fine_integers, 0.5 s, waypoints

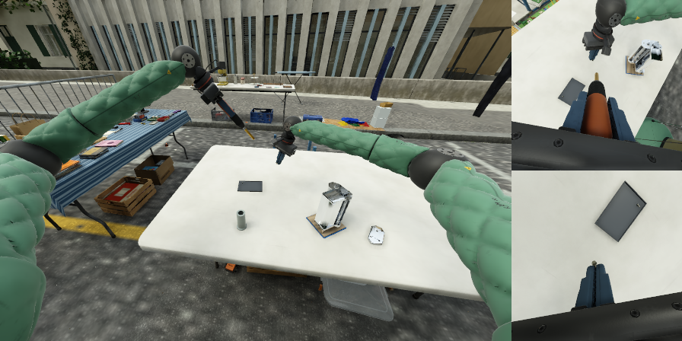R 943 3 196, 4 23 -97, 54 81 21, 2. L 814 209 483, 26 -55 -79, -90 -43 0, 29. Base. Camera 154 16 671, 82 12 -56, 14 -99 0
94260,258,19620,-8773,-29649,-3637,177,81357,20949,48339,22747,-14365,7731,2945,0,0,0

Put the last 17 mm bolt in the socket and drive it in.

91697,-8078,27151,-13010,-25213,-3935,0,83198,8799,48215,22686,-14330,7802,0,0,-8,-5
